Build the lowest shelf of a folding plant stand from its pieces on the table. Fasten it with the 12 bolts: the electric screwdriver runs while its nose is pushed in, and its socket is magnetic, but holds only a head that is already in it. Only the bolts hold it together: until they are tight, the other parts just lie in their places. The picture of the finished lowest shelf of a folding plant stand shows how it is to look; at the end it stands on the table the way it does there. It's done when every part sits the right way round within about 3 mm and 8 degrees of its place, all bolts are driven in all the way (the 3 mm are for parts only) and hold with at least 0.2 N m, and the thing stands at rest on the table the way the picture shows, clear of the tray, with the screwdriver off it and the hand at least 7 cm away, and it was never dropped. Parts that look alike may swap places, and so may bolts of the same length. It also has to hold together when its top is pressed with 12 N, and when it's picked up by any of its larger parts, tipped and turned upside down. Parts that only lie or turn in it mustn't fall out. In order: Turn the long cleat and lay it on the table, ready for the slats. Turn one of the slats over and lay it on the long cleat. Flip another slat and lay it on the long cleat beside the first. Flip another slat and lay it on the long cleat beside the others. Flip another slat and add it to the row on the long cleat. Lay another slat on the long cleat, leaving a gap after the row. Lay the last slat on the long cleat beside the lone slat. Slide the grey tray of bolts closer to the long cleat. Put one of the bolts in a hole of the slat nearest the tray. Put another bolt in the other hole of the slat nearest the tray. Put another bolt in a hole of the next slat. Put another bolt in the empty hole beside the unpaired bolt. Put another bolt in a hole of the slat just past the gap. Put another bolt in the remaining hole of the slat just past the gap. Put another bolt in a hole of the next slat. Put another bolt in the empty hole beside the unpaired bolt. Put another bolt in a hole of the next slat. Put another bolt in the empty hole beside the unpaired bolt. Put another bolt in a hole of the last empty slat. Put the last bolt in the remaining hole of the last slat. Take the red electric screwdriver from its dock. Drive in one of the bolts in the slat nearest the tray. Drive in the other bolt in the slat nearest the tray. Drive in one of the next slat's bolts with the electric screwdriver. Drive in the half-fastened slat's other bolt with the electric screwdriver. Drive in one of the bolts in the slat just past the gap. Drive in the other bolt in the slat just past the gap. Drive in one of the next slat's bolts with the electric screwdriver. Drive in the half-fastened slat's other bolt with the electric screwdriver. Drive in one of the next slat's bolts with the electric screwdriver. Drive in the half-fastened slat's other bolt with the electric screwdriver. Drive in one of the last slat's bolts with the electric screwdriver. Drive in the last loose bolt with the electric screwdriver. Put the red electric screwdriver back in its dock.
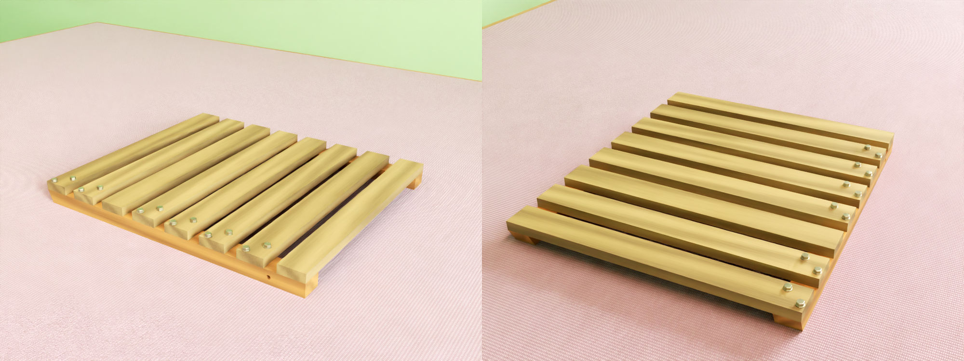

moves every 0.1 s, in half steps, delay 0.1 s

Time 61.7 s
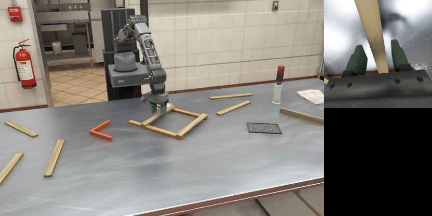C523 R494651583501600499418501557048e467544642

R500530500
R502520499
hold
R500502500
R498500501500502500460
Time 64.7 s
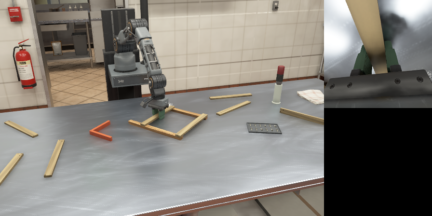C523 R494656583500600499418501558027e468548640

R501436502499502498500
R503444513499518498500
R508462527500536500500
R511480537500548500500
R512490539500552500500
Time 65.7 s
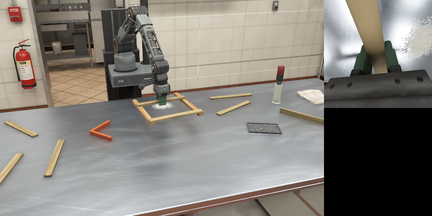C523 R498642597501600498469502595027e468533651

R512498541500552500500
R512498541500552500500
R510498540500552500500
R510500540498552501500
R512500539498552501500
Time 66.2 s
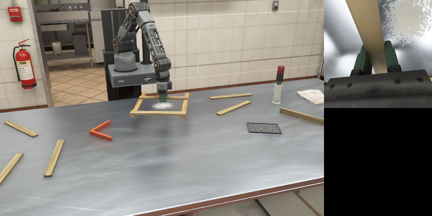C523 R501642608501600499519501598027e470529656

R510500540500552500500
R510500540500552500500
R509502541500552500500
R510504540500550500500
R508516534500544500500
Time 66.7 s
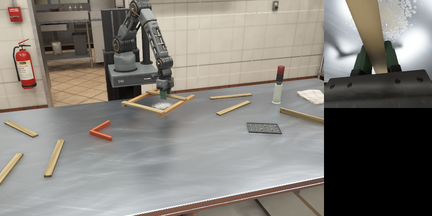C523 R504642619501600499564501577027e472525661

R506530528501536502500
R502544519501522502500
R500550507
R500542500
R499528498
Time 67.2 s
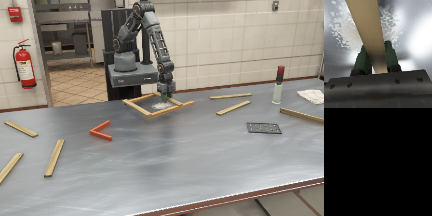C523 R505651626501600499582500557027e476529660

R497518500
R497512500
R500506500
hold
R502500499499502498500
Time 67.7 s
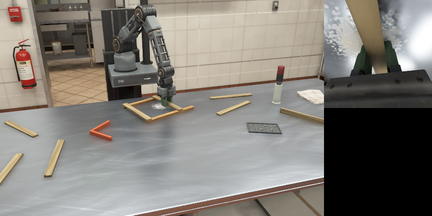C523 R505656626499600499582501557027e478533658

hold
hold
hold
hold
R500500500499502498521
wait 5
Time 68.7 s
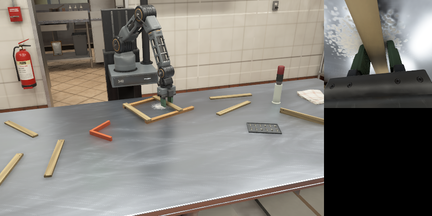C523 R505656625500600499583501556039e478533658

R500500500500500500500
hold
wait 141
R500496500
R500484500
R500468500
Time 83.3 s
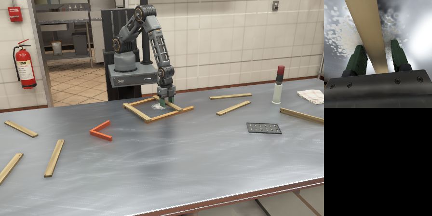C523 R505656625500600499583501556048e478533658

R499446498
R492428493500502500500
R475418484500506500500
R459418476500510500500
R449420473503512500500
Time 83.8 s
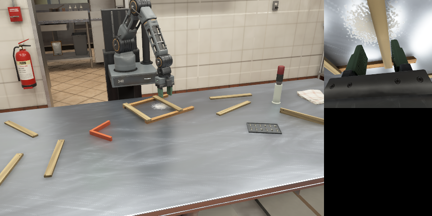C523 R502639623500600499585500553048e471523664

R447422470503512500500
R446422469500512500500
R444422467498512501500
R446422466498512501500
R449424466501512502500
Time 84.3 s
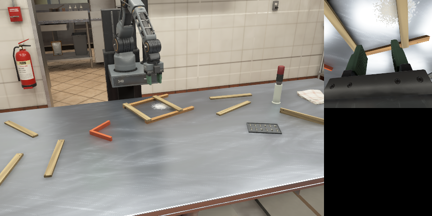C523 R487617615500600499590500544048e457513671

R455432471501510502500
R462442476500508500500
R472458486500506500500
R483472491500504500500
R492488496
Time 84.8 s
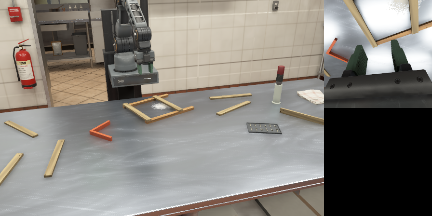C523 R477602608501600499593500536048e450509677

hold
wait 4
B500500501
R503500500 B498500506
R510500503500498500500 B495500513
R519500508500496500500 B492500522
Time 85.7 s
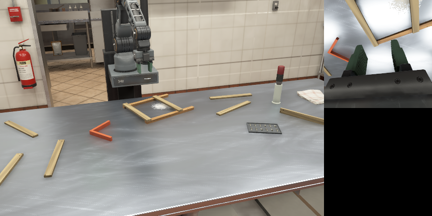C523 R477601608500600499593500536048e450509677

R526498511500494500500 B489500530
R527500512500492500500 B486500538
R527500515500492500500 B483499545
R527500515500494500500 B480499551
R524498515500494500500 B478499556
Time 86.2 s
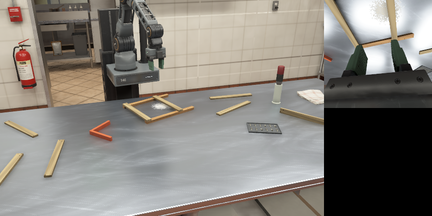C523 R494601624500600499585500552048e455509686

R518498514500494500500 B476499561
R518500514500494500500 B474498568
R517500515500496500500 B473498572
R514500515500496500500 B471498576
R510500513500496500500 B470498578
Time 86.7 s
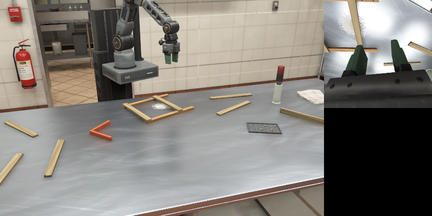C523 R515601658500600499567500574048e459509705

R509500511500496500500 B468498582
R507500510 B468497584
R504498509500498500500 B468497584
B468497583
R499500498 B468497581
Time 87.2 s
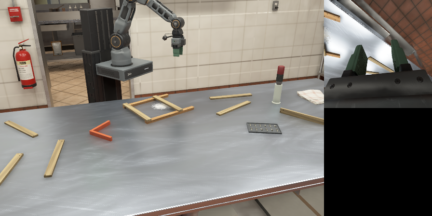C523 R525601704500600499538501592048e456509730

B468497581
R499500496 B469497579
R498500494 B470498577
R498500491502502499500 B472498573
R499500486502504499500 B473498569
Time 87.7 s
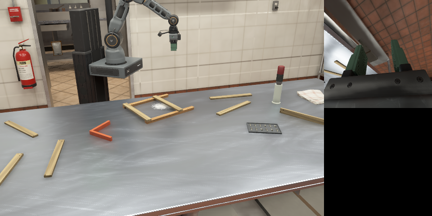C523 R519601747500600499509501600048e446509751

R499500486500504500500 B475498565
R499500483500504500500 B477498558
R501500479500504500500 B480498552
R503500475500506500500 B482499546
R502500476500506500500 B485499539
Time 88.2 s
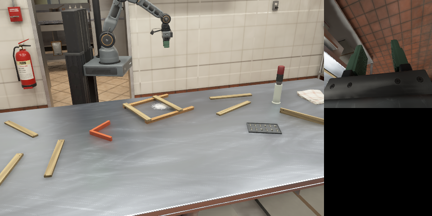C523 R506601774501600500489500599048e433509764

R502500473500506500500 B488499533
R503500475500506500500 B491499526
R505500474500506500500 B493499518
R505500471500506500500 B496499510
R505500471500506500500 B497499504
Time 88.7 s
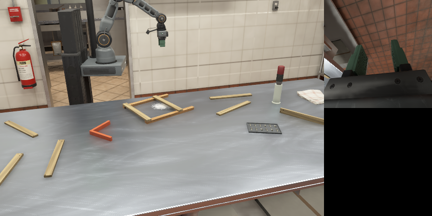C523 R499601780501600500483500599048e427509767

R505500474500506500500 B491499501
R502500483 B480499501
R497498490499504498500 B468499498
R498498491 B457500494
R499498488500502500500 B449500493
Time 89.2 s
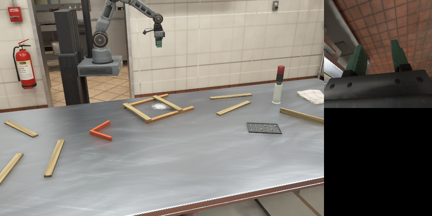C523 R491601777501600500486500599048e418509766

R498498491500502500500 B442500494
R499500498 B437500495
R500500503 B434501495
B434501495
R501500502 B435501496
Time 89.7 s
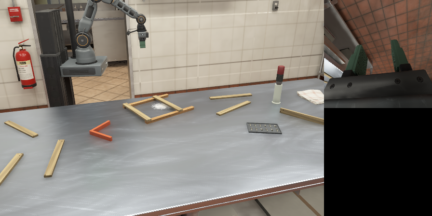C523 R460601774501600500488500599048e387509765

R501500504500498500500 B439501498
B445501498
R501502504 B452501499
B462501499
R502500503 B472501501
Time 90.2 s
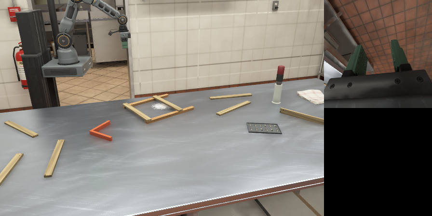C523 R429601774501600500488500599048e356509765

R502500503 B484501501
B495501501
R503502498 B503501496
R503502490 B507501488
R503500480500504500500 B511501479
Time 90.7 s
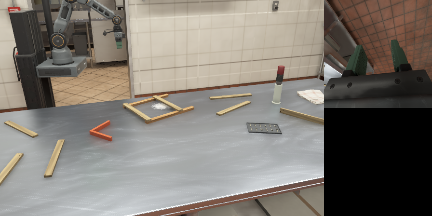C523 R421601774501600500489500599048e348509765

R504500472500508500500 B515500470
R503500468500508500500 B519500461
R500500467500508500500 B522500454
R498500471500508500500 B525499448
R499500473500506500500 B529499441
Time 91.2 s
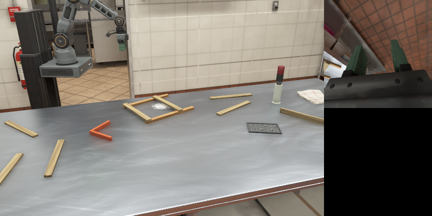C523 R430601752501600500506500600048e357509757

R499502473500506500500 B532499435
R497500477500506500500 B534498430
R494500479500506500500 B536498423
R493500480500506500500 B538497420
R495500484 B540497418
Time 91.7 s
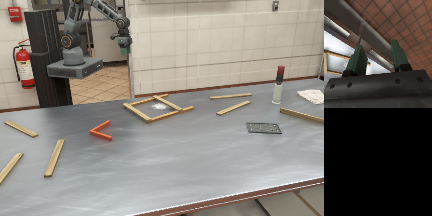C523 R440601714501600499535500594048e371509740

R495500486500502500500 B541497415
R496500491500502500500 B542497415
R495500494500502500500 B542496414
R496500495 B542496414
B541496415
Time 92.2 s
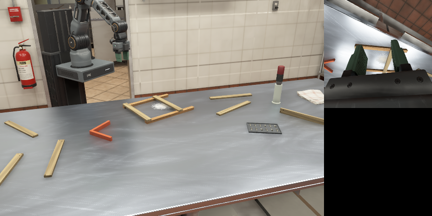C523 R438601669501600499564500577048e382509717

R501500502 B540496419
R504498505 B540496421
R506500505500498500500 B538497426
R509500508500496500500 B536497430
R512498509500496500500 B534497434
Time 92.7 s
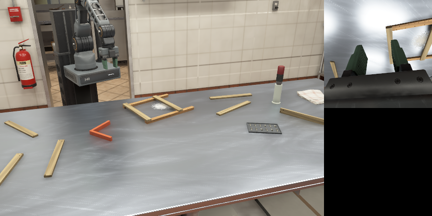C523 R426601629500600499584500554048e387509692

R512500506500496500500 B531497439
R515502506500496500500 B528498447
R517498512500494500500 B525498453
R521498511500494500500 B521498458
R519500508500494500500 B517499465
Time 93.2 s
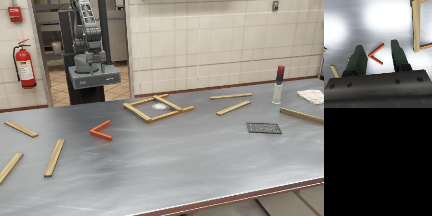C523 R414601605500600499592500538048e387509673

R520500510500494500500 B514499474
R526500511500494500500 B511499480
R524500509500494500500 B506499486
R524498509500494500500
R523498510500494500500
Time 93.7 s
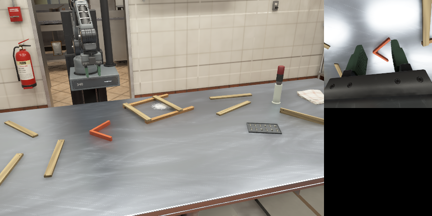C523 R412601596500600499594500535048e387509666

R518500507
R510500503500498500500
R504500502499498498500
hold
R501500502
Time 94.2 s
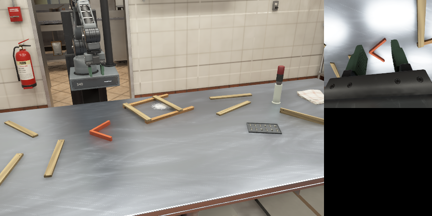C523 R416601598500600499593500538048e388509666

hold
R503500500
hold
R500500500 B500500500
hold
